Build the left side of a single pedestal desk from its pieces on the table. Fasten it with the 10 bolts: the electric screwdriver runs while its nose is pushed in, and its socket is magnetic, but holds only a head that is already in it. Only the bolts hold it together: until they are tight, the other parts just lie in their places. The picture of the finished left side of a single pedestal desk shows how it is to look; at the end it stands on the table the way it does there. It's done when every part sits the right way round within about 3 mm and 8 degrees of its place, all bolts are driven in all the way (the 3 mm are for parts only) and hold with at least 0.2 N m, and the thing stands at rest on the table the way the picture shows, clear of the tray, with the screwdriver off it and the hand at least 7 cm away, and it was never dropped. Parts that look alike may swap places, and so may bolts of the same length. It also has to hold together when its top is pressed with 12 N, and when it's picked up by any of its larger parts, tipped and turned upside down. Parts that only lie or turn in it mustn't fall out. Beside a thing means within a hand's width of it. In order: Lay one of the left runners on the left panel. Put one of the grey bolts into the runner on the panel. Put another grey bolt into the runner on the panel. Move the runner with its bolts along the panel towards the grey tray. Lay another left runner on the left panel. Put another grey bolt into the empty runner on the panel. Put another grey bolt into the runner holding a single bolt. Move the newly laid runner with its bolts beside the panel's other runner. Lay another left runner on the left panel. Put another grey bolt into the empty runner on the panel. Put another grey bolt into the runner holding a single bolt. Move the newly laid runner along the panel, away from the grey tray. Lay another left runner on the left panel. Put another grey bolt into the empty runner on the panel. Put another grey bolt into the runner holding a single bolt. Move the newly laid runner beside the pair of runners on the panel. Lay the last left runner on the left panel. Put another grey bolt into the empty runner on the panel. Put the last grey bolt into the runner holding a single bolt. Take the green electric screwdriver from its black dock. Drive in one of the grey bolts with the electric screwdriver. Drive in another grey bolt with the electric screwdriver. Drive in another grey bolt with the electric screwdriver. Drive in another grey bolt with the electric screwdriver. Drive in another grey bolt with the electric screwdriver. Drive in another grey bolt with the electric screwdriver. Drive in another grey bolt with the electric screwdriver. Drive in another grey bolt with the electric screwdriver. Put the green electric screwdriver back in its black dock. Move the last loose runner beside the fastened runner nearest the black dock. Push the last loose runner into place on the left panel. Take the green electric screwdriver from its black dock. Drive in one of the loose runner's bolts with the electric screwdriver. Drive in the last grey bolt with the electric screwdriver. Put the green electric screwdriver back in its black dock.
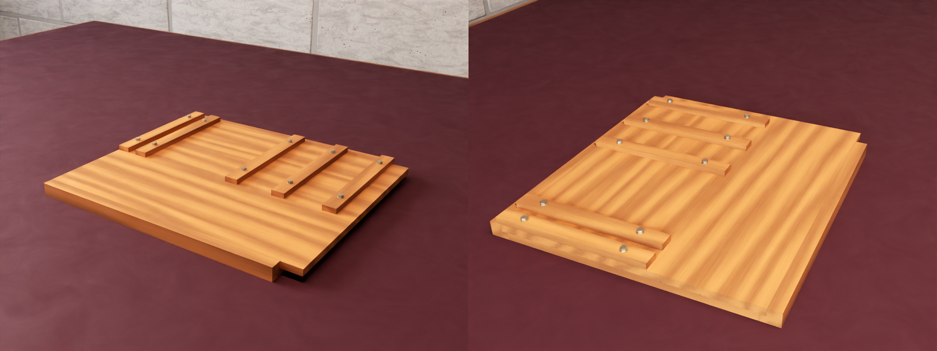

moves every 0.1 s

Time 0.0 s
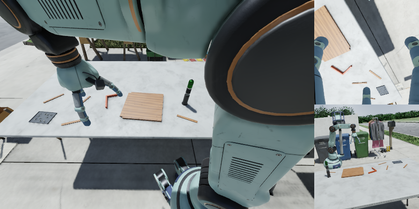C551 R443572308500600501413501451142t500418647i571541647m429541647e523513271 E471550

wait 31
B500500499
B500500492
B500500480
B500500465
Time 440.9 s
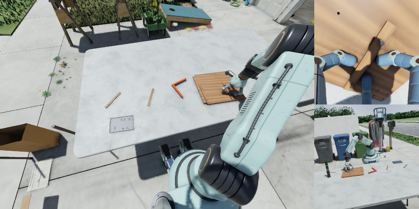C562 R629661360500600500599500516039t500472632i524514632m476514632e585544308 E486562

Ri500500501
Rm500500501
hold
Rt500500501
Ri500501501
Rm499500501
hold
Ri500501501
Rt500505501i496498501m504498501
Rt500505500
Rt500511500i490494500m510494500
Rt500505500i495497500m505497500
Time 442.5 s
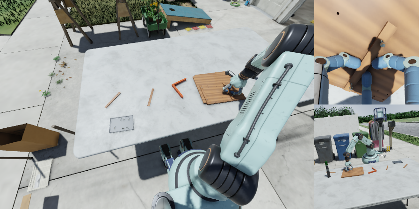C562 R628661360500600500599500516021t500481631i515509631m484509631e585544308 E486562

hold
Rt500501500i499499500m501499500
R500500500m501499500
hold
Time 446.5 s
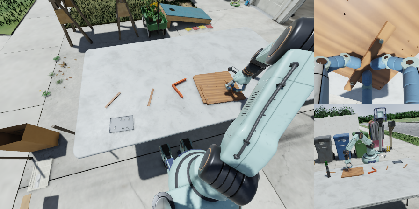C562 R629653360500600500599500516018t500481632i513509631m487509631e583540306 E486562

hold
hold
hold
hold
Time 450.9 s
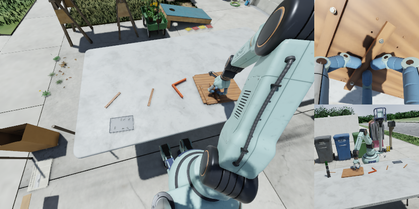C562 R601657356509600502598491516017t500481632i513509631m487509631e567531303 E486562

R500504500
hold
hold
hold
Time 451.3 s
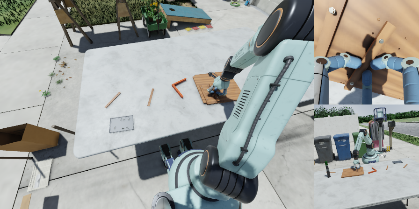C562 R601658356509600502598491516017t500481632i513509631m487509631e567531304 E486562

hold
hold
hold
hold
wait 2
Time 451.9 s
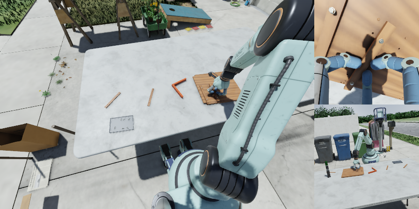C562 R601658356509600502598491516017t500481632i513509631m487509631e567531304 E486562

hold
hold
hold
hold
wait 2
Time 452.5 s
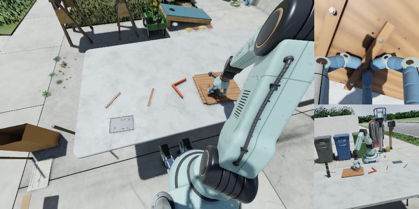C562 R601658356509600502598491516017t500481632i513509631m487509631e567531304 E486562

hold
hold
hold
hold
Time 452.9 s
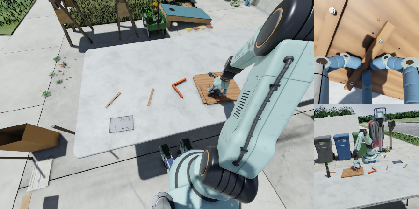C562 R601658356509600502598491516017t500481632i513509631m487509631e567531304 E486562

hold
hold
hold
hold
hold
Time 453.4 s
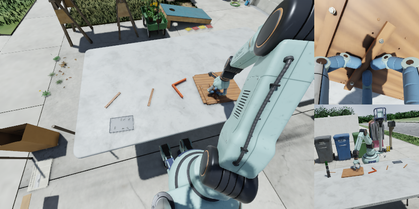C562 R601658356509600502598491516017t500481632i513509631m487509631e567531304 E486562

hold
hold
hold
hold
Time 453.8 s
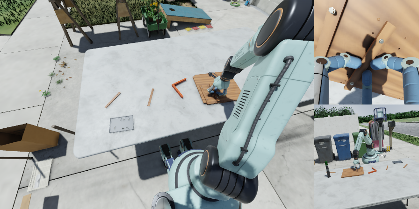C562 R601658356509600502598491516017t500481632i513509631m487509631e567531304 E486562

hold
hold
hold
hold
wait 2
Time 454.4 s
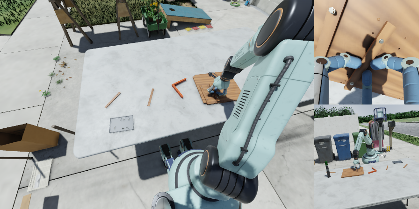C562 R601658356509600502598491516017t500481632i513509631m487509631e567531304 E486562

hold
hold
hold
hold
R499500500
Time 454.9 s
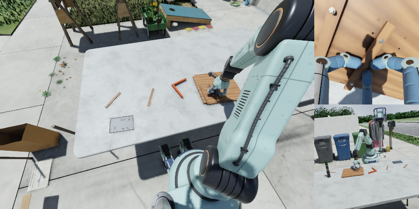C562 R601658356509600502598491516017t500481632i513509631m487509631e567531304 E486562

R497500500500501500500
R494500499
R492501499
R493501500499500500500
